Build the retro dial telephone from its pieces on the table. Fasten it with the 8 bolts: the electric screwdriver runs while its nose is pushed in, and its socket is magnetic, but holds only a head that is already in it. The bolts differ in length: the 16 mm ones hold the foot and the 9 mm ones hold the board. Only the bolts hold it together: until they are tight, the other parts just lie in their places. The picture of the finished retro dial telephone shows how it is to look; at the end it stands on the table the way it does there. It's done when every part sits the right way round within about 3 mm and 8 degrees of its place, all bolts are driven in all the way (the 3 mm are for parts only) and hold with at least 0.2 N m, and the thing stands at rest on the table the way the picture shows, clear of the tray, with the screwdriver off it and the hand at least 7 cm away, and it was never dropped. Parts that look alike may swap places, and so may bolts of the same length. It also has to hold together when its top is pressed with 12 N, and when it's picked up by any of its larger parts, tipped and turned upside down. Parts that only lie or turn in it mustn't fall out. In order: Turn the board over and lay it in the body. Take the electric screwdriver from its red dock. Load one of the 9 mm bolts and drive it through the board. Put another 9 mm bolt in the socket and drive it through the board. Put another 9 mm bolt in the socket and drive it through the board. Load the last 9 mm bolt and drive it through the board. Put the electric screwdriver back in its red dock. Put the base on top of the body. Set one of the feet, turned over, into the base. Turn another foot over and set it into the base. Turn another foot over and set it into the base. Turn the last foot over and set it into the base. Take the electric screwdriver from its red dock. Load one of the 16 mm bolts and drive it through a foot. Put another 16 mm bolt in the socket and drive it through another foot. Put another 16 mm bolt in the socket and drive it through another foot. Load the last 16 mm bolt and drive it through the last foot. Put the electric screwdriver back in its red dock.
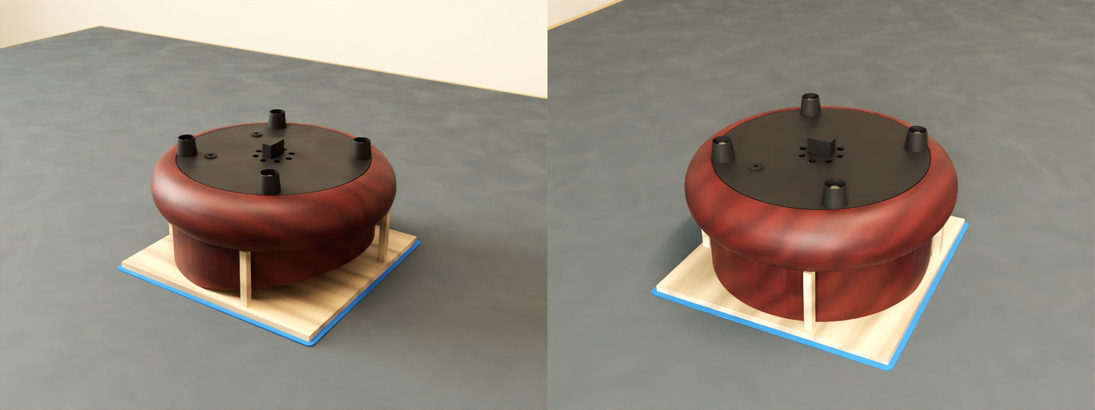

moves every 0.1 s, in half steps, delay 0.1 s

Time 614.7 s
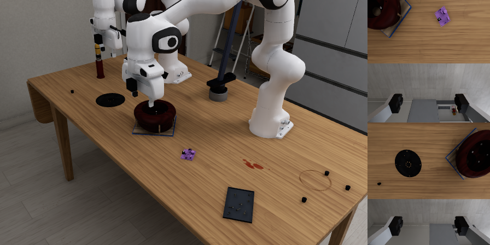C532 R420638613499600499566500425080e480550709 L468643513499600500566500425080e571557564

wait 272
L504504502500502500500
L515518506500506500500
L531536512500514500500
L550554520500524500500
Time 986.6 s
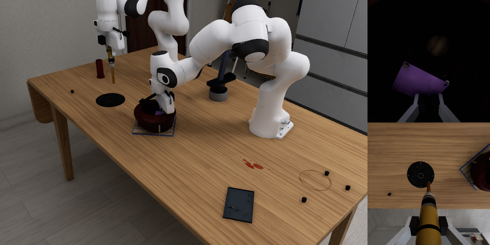C532 R418647635499600500566500425030e486550721 L483700590505600502459500591009e558583530

hold
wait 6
L500498500
hold
hold
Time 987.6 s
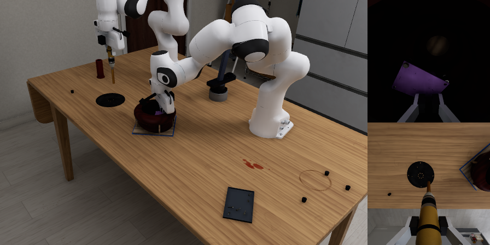C532 R418647635499600500566500425030e486550721 L483700590505600502459500591009e558583530

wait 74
L500500500501500502500
L500500500502500503500
L500500500504500505500
L500500500504500505500
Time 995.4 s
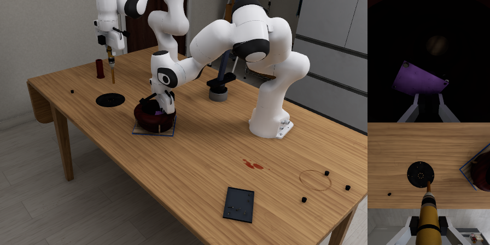C532 R418647635499600500566500425030e486550721 L483700590504600503459499591009e558583530

L500500500
hold
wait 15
L501500502
hold
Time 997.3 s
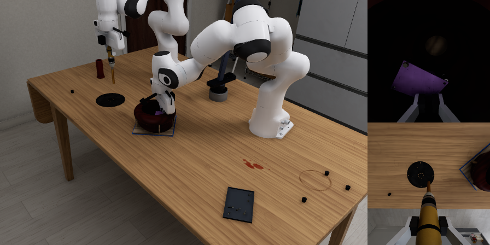C532 R418647635499600500566500425030e486550721 L483700590502600504459497591009e559583529

hold
L502500499
hold
hold
L501500502
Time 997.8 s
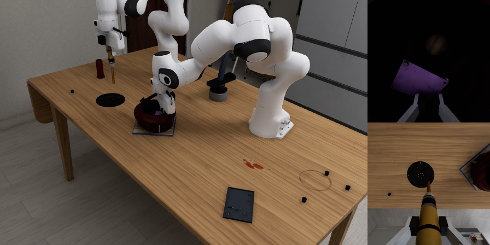C532 R418647635499600500566500425030e486550721 L483700590502600504459497591009e559583529

hold
hold
L503500500
hold
hold
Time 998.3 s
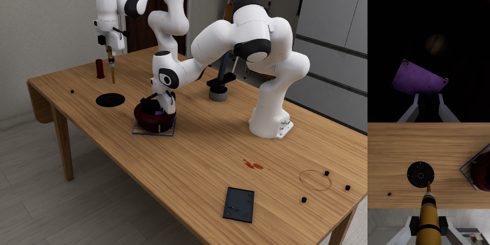C532 R418647635499600500566500425030e486550721 L483700591502600504459497591009e559583530

hold
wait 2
L504500502
hold
L500500500
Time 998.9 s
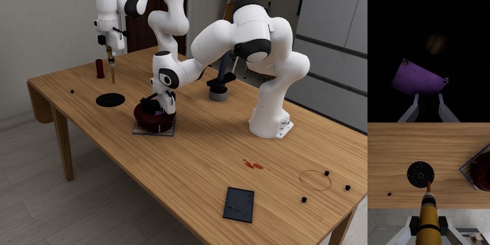C532 R418647635499600500566500425030e486550721 L483700591502600504459497591009e559583530

hold
hold
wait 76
L500500500500502500500
L498500501502504499500
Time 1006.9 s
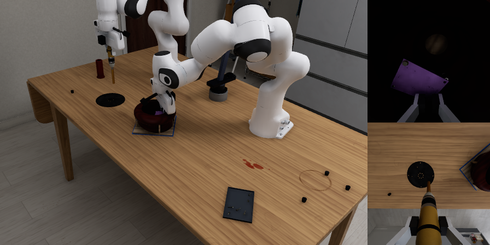C532 R418647635499600500566500425030e486550721 L483700591502600504459497591009e559583530

L497500500502504499500
L497500500502504499500
L497500500
hold
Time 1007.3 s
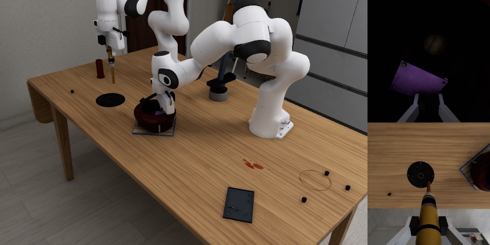C532 R418647635499600500566500425030e486550721 L483700591503600505462496592009e559583529

hold
L500500500502500499500
hold
L499500498500500500500
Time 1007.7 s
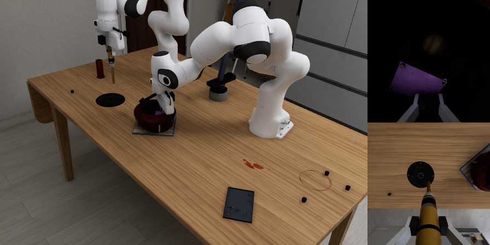C532 R418647635499600500566500425030e486550721 L483700591504600506462496592009e559584529

hold
L500500500500500500497
hold
hold
hold
